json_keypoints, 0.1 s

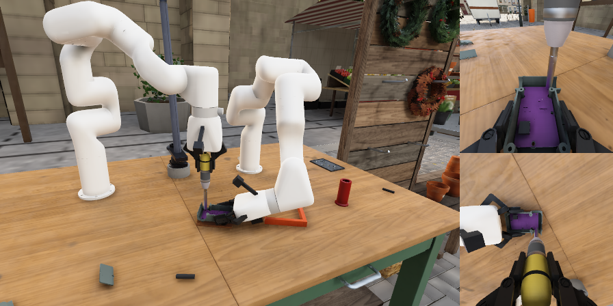R 365 3 189, -1 0 -100, -49 -87 0, 31. L 413 43 33, -46 -82 -34, -87 49 0, 62. Camera 1054 -230 480, -86 39 -33, 41 91 3
{"right": {"points": [365.9, 2.3, 308.7, 377.6, 25.3, 188.7, 352.3, -19.6, 188.7]}, "left": {"points": [469.0, 141.0, 73.7, 377.6, 63.0, 33.1, 448.9, 22.6, 32.9]}}

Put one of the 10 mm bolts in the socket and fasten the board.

{"right": {"points": [365.9, 2.1, 308.5, 370.1, 11.5, 188.5, 360.2, -5.9, 188.5]}, "left": {"points": [468.8, 140.8, 73.9, 381.5, 60.5, 33.3, 444.5, 24.8, 33.1]}}
